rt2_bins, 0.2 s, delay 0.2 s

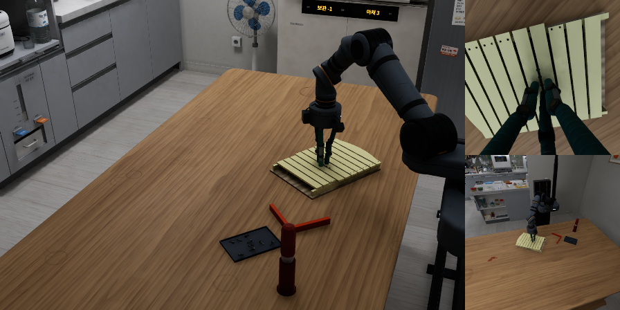R 533 -287 46, -2 1 -100, 5 100 1, 14. Base. Camera 192 1249 945, 34 -80 -49, -92 -39 -2

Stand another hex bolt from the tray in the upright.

0 128 131 135 128 127 132 227 128 128 128
